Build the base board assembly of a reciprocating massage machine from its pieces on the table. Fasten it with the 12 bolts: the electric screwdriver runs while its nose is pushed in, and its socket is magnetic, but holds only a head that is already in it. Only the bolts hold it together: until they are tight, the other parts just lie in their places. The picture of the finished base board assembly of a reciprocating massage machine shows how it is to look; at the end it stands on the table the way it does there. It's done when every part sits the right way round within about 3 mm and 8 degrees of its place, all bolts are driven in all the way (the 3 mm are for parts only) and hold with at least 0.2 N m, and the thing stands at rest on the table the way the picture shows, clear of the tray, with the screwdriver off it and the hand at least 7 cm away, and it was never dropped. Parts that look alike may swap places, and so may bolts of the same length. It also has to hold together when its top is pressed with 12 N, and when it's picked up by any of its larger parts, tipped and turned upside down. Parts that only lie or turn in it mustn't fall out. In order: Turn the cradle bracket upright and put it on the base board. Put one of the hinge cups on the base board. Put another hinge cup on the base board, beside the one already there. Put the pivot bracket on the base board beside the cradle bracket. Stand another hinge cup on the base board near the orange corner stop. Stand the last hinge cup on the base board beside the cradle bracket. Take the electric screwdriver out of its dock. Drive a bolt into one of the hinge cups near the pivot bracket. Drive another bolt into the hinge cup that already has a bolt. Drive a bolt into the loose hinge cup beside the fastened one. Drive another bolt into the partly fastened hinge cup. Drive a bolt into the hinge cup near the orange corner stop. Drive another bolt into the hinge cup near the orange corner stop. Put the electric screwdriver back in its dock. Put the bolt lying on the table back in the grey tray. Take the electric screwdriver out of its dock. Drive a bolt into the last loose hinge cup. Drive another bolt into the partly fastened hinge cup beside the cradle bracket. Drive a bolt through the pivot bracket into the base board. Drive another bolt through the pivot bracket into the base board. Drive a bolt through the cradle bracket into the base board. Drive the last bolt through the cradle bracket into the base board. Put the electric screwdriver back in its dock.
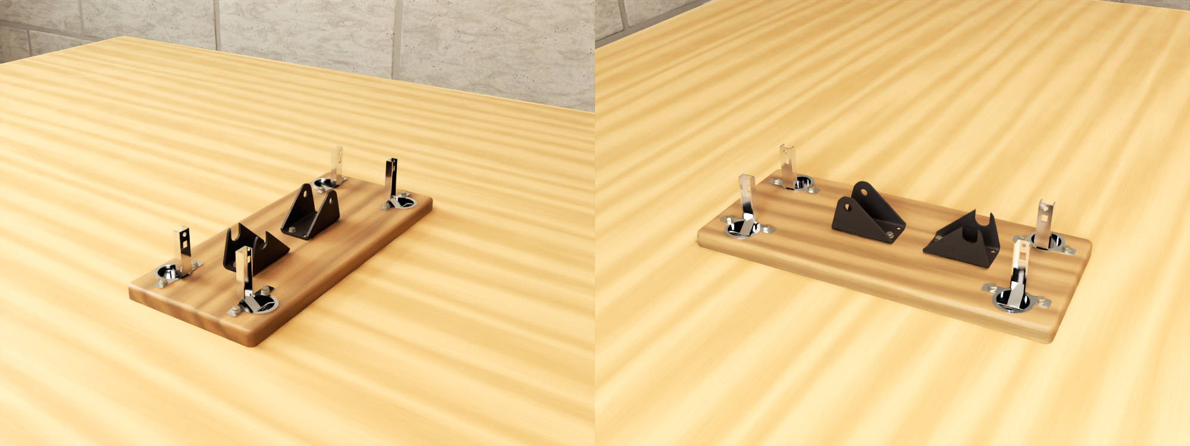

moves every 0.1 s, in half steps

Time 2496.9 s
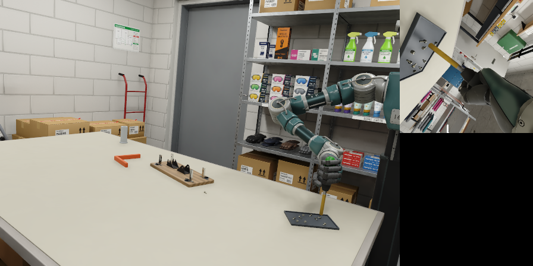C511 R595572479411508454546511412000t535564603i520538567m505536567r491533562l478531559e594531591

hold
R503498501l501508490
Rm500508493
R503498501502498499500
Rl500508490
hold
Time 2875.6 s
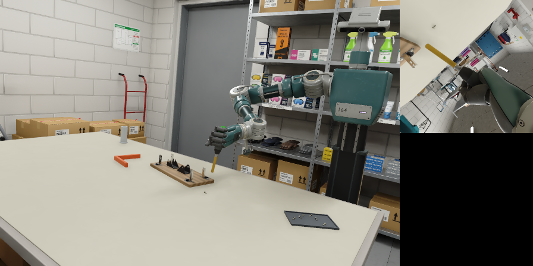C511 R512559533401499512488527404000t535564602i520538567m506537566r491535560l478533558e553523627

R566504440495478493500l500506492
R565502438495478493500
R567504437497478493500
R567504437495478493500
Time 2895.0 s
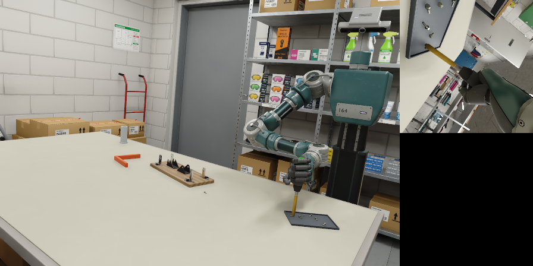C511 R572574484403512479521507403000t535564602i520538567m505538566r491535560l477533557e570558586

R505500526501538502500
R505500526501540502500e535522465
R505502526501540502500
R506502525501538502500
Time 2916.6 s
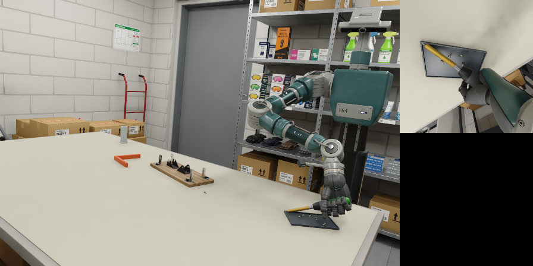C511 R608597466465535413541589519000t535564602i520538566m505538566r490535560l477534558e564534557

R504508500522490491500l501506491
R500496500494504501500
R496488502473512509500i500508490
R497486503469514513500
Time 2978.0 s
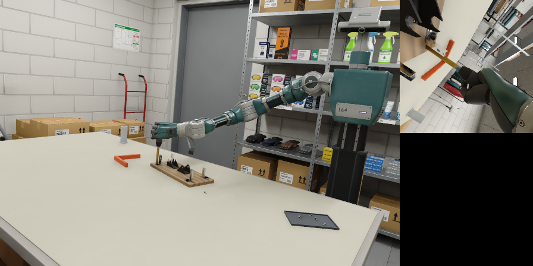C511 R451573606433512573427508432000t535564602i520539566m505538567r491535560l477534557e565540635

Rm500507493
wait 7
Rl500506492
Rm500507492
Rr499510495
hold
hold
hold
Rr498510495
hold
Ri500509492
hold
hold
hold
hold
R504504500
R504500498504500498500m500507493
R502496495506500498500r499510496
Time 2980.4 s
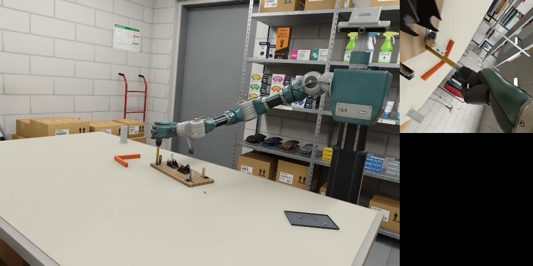C511 R451572606433513573427509432000t535564602i520539566m506538566r490535560l477534557e565540635

R498496486512500497500
R495496472524500494500
R493496464531500491500
R491498458533500490500
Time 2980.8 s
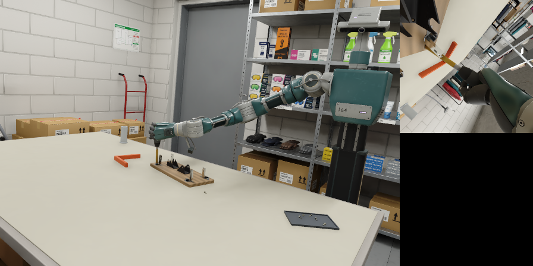C511 R450571601434505575428522435000t535564602i520539566m506538566r490535560l477534557e562541629

R492498460533500490500l501507493
R493498462531498491500
R495490472524498494500i501508491
R499474483512500497500
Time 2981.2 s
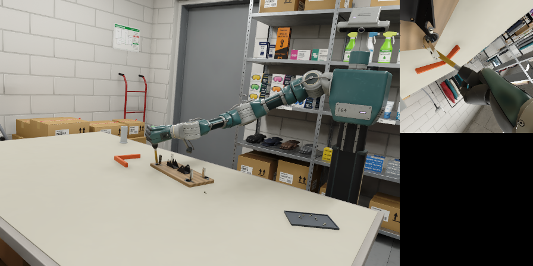C511 R447570593433492574431542442000t535564602i520539566m506538566r490535560l478534557e560542619

R502454495
R504440500
R503436503498500501500r499510495
R503436503496500502500l500506493
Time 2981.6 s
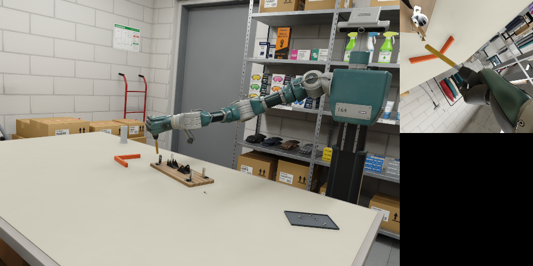C511 R447558592433492574430542442000t535564602i520539566m506538566r491535560l478534557e558538622

R503446503
R503462503
R503478503
R503488501m499507493
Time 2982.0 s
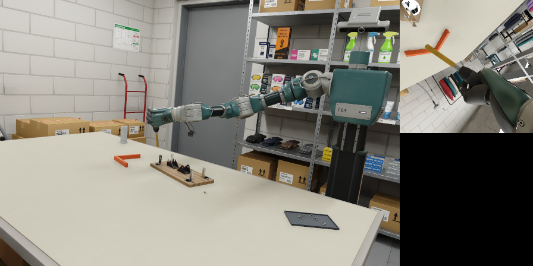C511 R447551593433493574430541441000t535564602i520539566m506538566r491535560l477534557e557535624

hold
hold
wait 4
Rm500507493
Re503516492
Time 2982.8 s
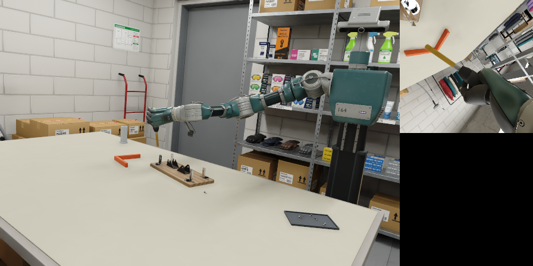C511 R447551593433492574430541441000t535564602i520539566m505538566r491535560l477534557e557535624

Re511532485
Re516542476
Re517544473
Re517542469
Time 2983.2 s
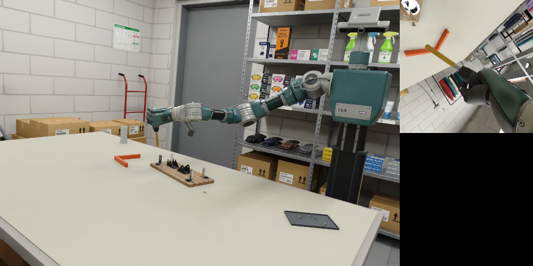C511 R447551593433493574430541441000t535564602i520539566m505538566r491535560l477534557e561543620

Re517540464
Re519538462
Re514532466
hold
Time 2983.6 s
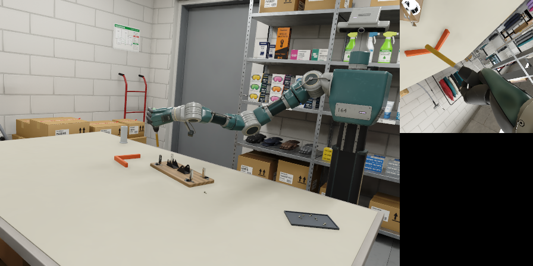C511 R447551593433493574430541441000t535564602i520539566m505538566r491535560l477534557e565552614

hold
Rm500507493r498510496
hold
hold
Ri500508491
hold
Rr499510495
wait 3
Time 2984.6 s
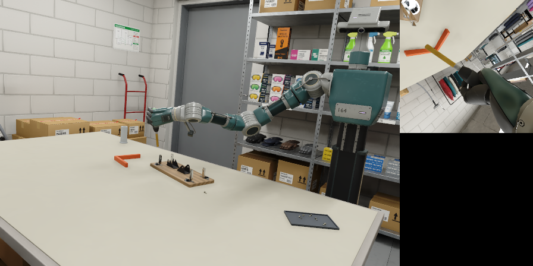C511 R447551593433492574430541441000t535564602i520539566m505538566r490535560l477534557e565552613

R508494508496500502500
R516490517493500503500
R530484535486500504500
R543476551481500506500
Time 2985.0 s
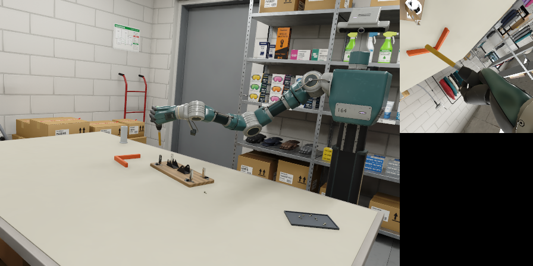C511 R451549598433496574429535439000t535564602i520539566m505538566r490535560l477534557e567553618

R552472565477500508500
R556472570473500507500
R555474568473502507500
R553476564475502508500
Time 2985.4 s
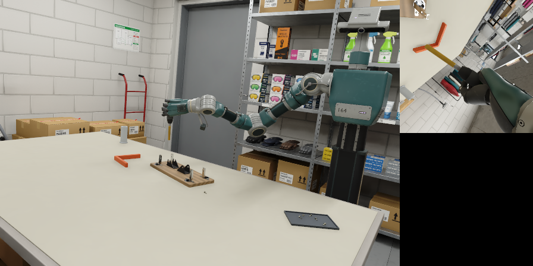C511 R463544613433506574428518433000t535564602i520539566m505538566r490535560l477534557e577556633

R544482553479502507500
R531486537484502504500
R518492521
hold
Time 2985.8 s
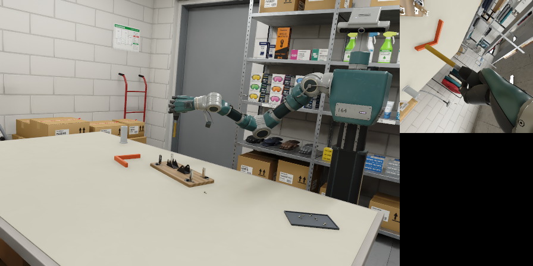C511 R468542620433511573427510432000t535564602i520539566m505538566r490535560l477534557e584559639

hold
hold
R504498500
hold
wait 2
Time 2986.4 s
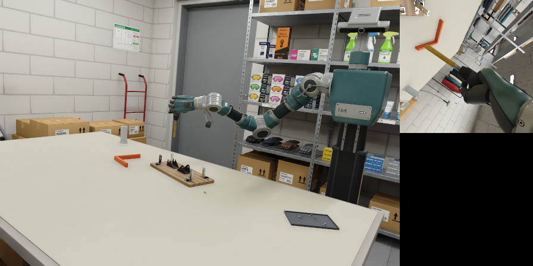C511 R468542620433511574427510432000t535564602i520539566m505538566r490535560l477534557e585559639

B500498500
B499495500
B498490500
B497485500
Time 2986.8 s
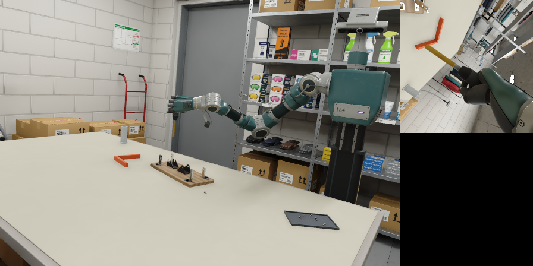C511 R466542622433511574427510432000t535564602i520539566m505538566r490535560l477534557e583559640

B496480500
B495476500
B495473500
B494469500
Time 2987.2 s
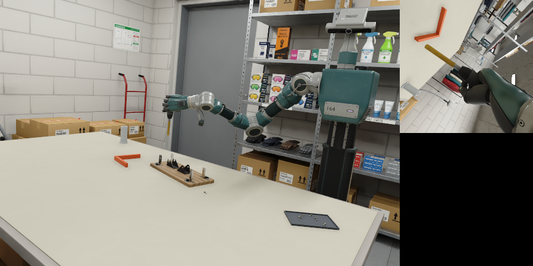C511 R459542630433511574427510432000t535564602i520539566m505538566r490535560l477534557e576559648

Rr499510496 B494466500
B493463500
B492460500
B492457500
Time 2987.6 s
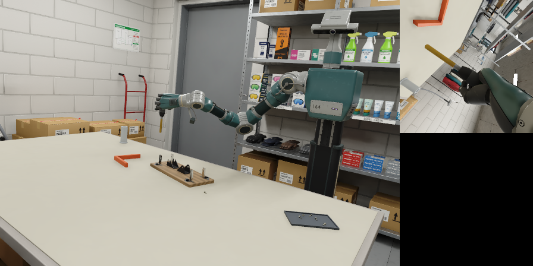C511 R447542643433511574427510432000t535564602i520539566m505538566r491535560l477534557e565559660

B492455500
B491453500
B491451500
Ri501508491 B491451500
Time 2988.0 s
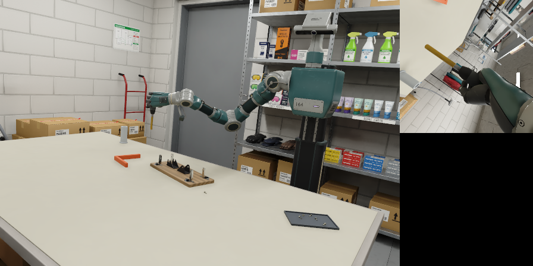C511 R433542658433511574427510432000t535564602i520539566m505538566r491535560l477534557e551559676

B491451500
B490450500
B490450500
B491452500
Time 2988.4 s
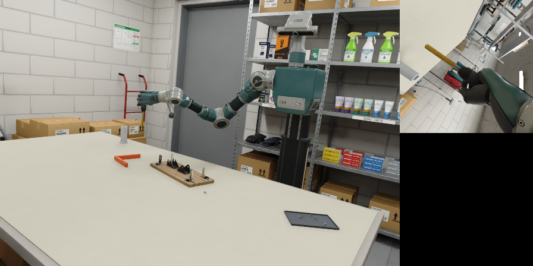C511 R418542675433511574427510432000t535564602i520539566m505538566r491535560l477534557e536559692

B491453499
B491454500
B492456500
B492459500
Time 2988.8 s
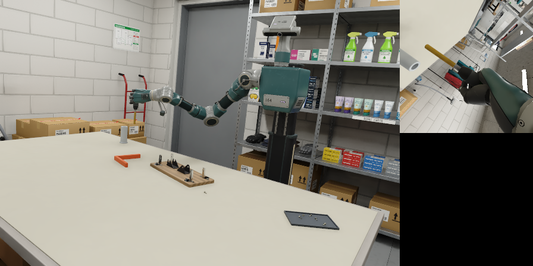C511 R404542690433511574427510432000t535564602i520539566m505538566r491535560l477534557e523559707

B493462500
R504496500498500501500 B493465500
Rr498510495 B494468500
B495471500
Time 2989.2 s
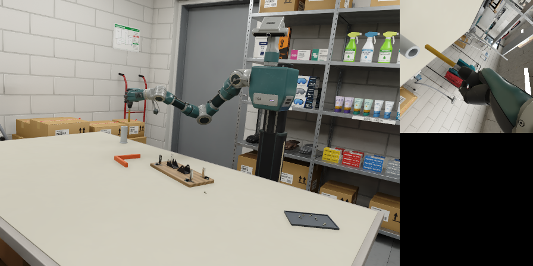C511 R394542701433511574427510432000t535564602i520539566m505538566r490535560l477534557e512559719

B495475500
B496479500
Rm501507493 B497484500
B498489500
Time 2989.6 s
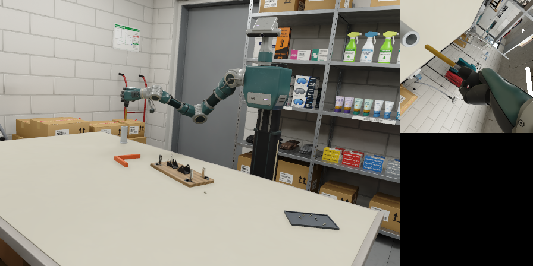C511 R389542708433511574427510432000t535564602i520539566m506538566r490535560l477534557e506559726

B499493500
R504496498
Rm500507493
Rr499510495
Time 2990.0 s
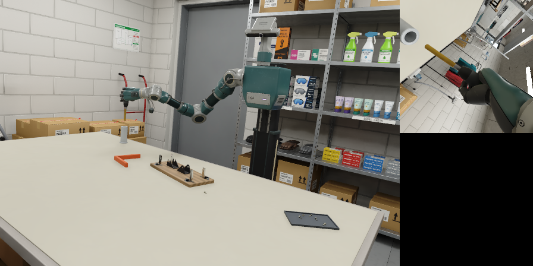C511 R388542708433511574427510432000t535564602i520539566m506538566r490535560l477534557e504559728

Ri500509492m499507493
hold
hold
Rr499510496
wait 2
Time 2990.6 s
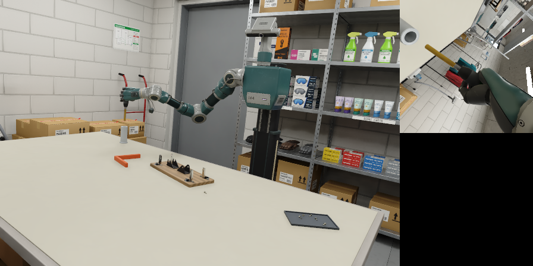C511 R388542709433511574427510432000t535564602i520539566m505538566r490535560l477534557e504559728

hold
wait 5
R507498497i501508491 B500498500
R511498495r499510495 B500496500
R511498495 B500495500
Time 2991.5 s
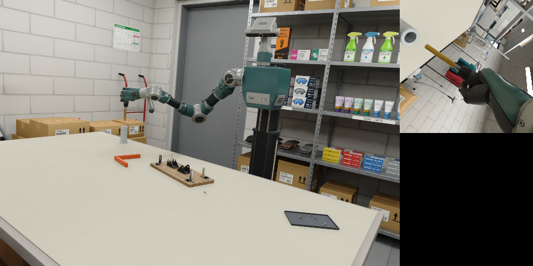C511 R388542709433511574427510432000t535564602i520539566m505538566r491535560l477534557e504559728

R512498493 B500494500
R517496489 B500492500
R519496488 B500490500
R519498488 B500489500
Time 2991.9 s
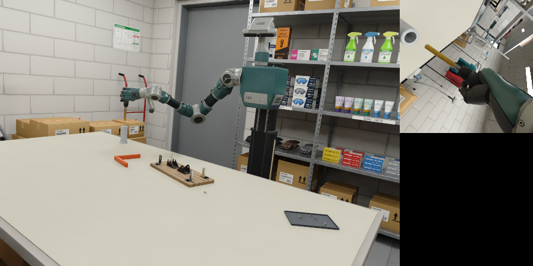C511 R388542708433511574427510432000t535564602i520539566m505538566r491535560l477534557e502560730

R521498487 B500488500
R523496484 B500487500
R525498483i500508491 B500487500
R525498483 B500486500
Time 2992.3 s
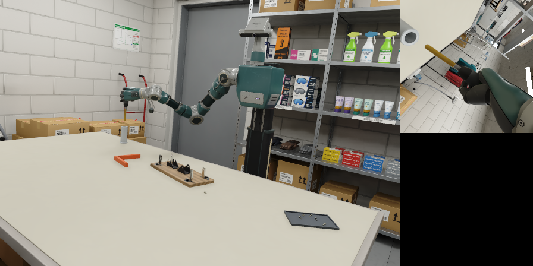C511 R388542708433511574427510432000t535564602i520539566m505538566r491535560l477534557e500562732

R527496482 B500485500
R527496482 B500484500
R529498481 B500484500
R529498481 B500484500
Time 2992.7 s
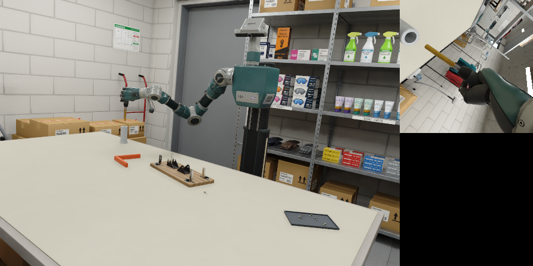C511 R388542708433511574427510432000t535564602i520539566m505538566r491535560l477534557e496564735

R528498479r498510496 B500483501
R528498479 B500483501
R528498479 B500484500
R529496481 B499484499
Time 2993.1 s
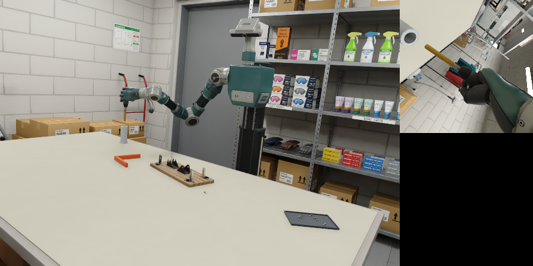C511 R388542708433511574427510432000t535564602i520539566m505538566r490535560l477534557e493566738

R529496481 B499484500
R526498485r499510495 B500485500
R523498484 B500486500
R524498481 B500487500
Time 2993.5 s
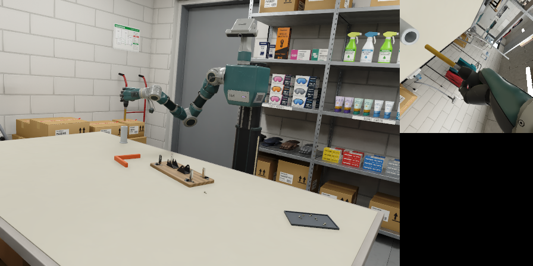C511 R388542708433511574427510432000t535564602i520539566m505538566r490535560l477534557e489568741

R523496484 B500487500
R521496487 B500488500
R519498488 B500490500
R517498489 B500491500
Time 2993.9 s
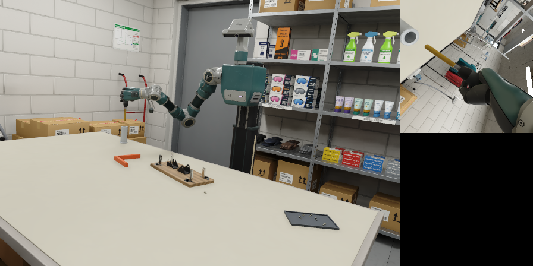C511 R388542708433511574427510432000t535564602i520539566m505538566r490535560l477534557e486569742

R516496491 B500492500
R513498495 B500494500
R511498495 B500496500
R508498494 B500497500
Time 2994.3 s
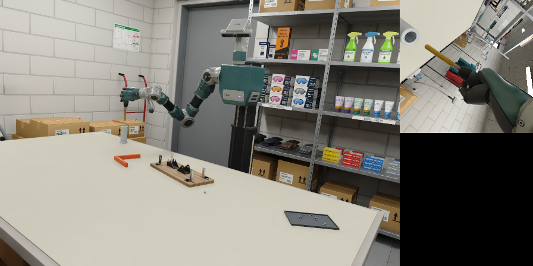C511 R388542708433511574427510432000t535564602i520539566m505538566r490535560l477534557e485570743

hold
hold
R504496500
R504496500
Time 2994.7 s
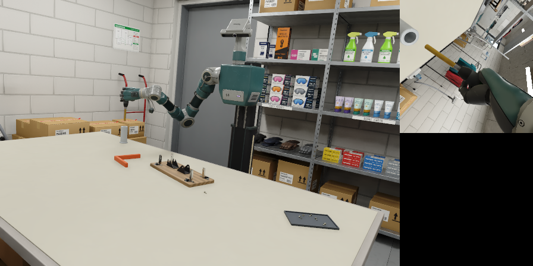C511 R388542708433511574427510432000t535564602i520539566m505538566r490535560l477534557e484570743

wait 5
Rm501508493
hold
hold
hold
Rm500507493
hold
Rm499507493r499510496
hold
hold
hold
R503500501
R502502504
R500508504497500499500i501508491
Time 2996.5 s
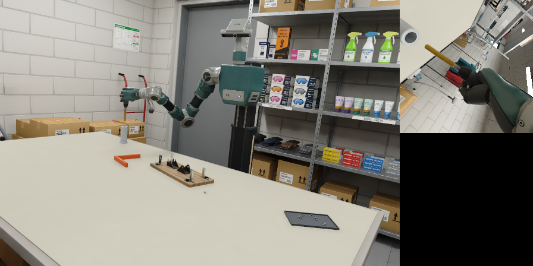C511 R388543709433511574427510432000t535564602i520539566m505538566r491535560l477534557e485570743

R501516506
R501518506496500502500
R502514504
R503508501
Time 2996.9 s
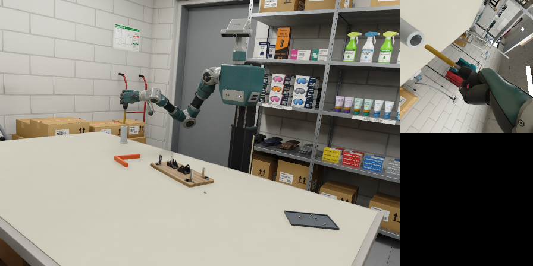C511 R387546710433512574427508432000t535564602i520539566m505538566r491535560l477534557e487571744

hold
hold
hold
hold
hold
Rr498510495
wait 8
Rr499510495
Rm500507493
Ri500509492
hold
hold
hold
hold
Rr499510496
hold
hold
Ri500508491
hold
hold
hold
hold
Ri501508491
Rr499510495
hold
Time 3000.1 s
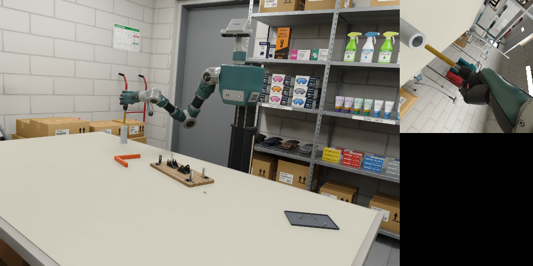C511 R387547710433512573427508432000t535564602i520539566m505538566r491535560l477534557e487571744

hold
hold
Rl501507494
hold
hold
hold
hold
Rl500506493
hold
hold
hold
hold
hold
Rr498510495
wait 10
Rl500506492
hold
Rr499510496
hold
R503502503497498499500
R504510505m500507492
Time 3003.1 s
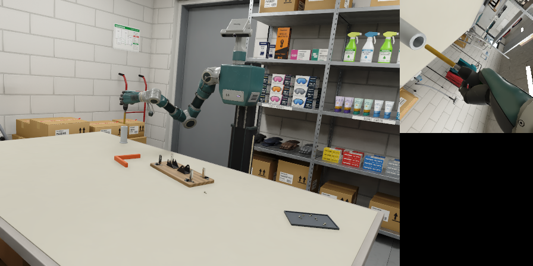C511 R387548710433513573427508432000t535564602i520539566m505538566r490535560l477534556e488571744

R506518504
R505526502
R504536500i500509491
R502544499m500507493
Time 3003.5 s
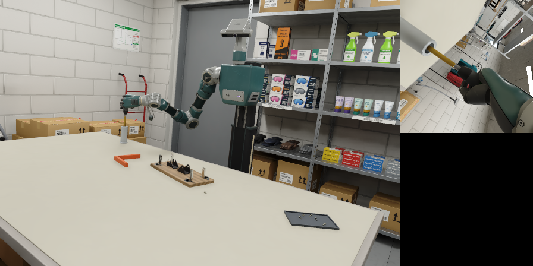C511 R387555710433513573427508432000t535564602i520539566m506538566r490535560l477534556e492573745

R502552499
R504554500
R504552500
R503544501r499510495
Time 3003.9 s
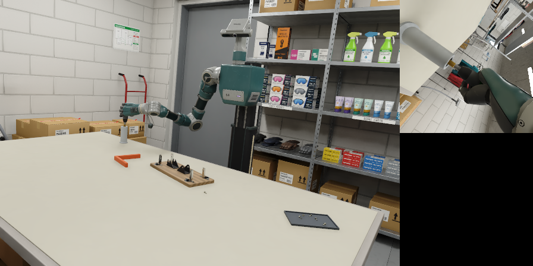C511 R387567710433513573427508432000t535564602i520539566m506538566r490535560l477534556e497575743

R502534499l501507493
R504526498
R504522500
R503516501
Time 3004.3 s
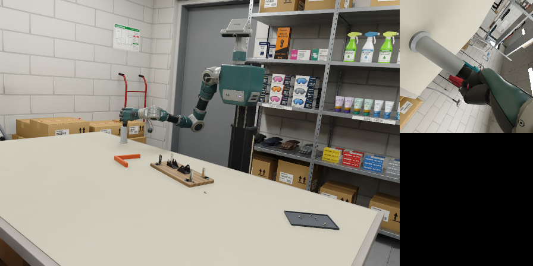C511 R387573710433513573428508432000t535564602i520539566m506538566r491535560l477534556e500576742

R503512501
R504508500499500498500
hold
R506502499
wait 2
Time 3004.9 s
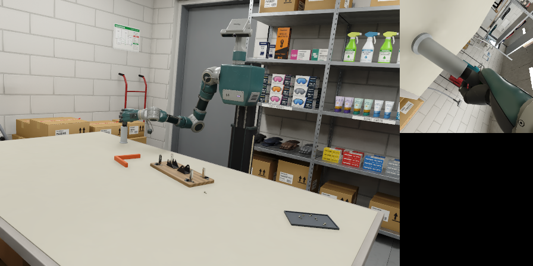C511 R387574711433513573427507432000t535564602i520539566m506538566r491535560l477534556e500576742

Rr499510496
hold
Ri501508491
R506502499t500500501i500500502m500502499r500501499l500502499
Rt499490509i500497521m500500506r500500503l500501500
Rt495470521i501513548m499510535r499500524l501499510
Rt490442522i503548556m499538553r497526554l499507534
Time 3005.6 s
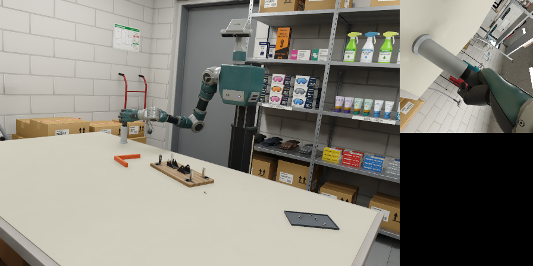C511 R387574710433514573427508432000t535553612i520536587m505537577r491533567l477533561e500577742

Rt486444514i502567538m499559549r495560557l496539548
Rt487457502i500553511m499555526r498570535l495571533
Rt489474496i498526497m499535506r499550508l496561512
Rt493486496i499508497m500517499l497530496
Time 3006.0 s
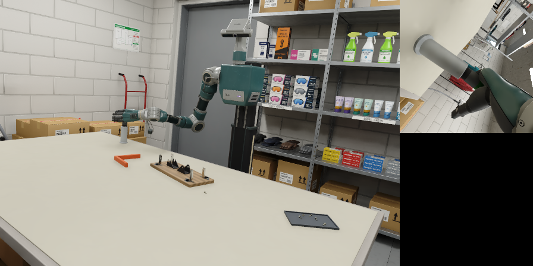C511 R387574710433514573427508432089t519495625i521601626m504598626r487600623l472594607e501576742

Rm500508499r500507499l500510495
Rl500506497
hold
hold
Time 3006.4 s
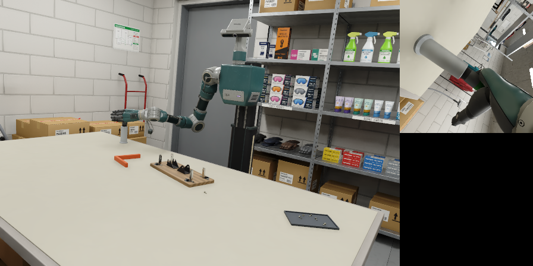C511 R387574710433514573428508432096t515488623i521602626m504606625r487607622l472605602e501576742

R507498495
R512498488e500500500
R523498477
R533498466
